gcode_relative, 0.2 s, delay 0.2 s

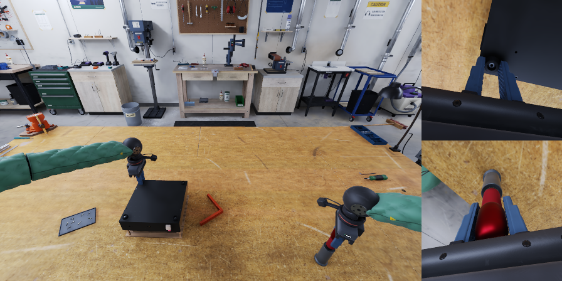R 513 -447 915, 0 1 -100, 86 -50 0, 35. L 826 360 891, 0 0 -100, -100 0 0, 21. Camera 152 -1 1570, 84 1 -54, 1 -100 0

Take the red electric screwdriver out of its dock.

T1 G91 G1 X0.2 Y0.1 Z1.3 A0.0 B0.0 C0.0 S24.7
T2 G91 G1 X0.2 Y-0.3 Z1.9 A0.0 B0.0 C0.0 S33.6
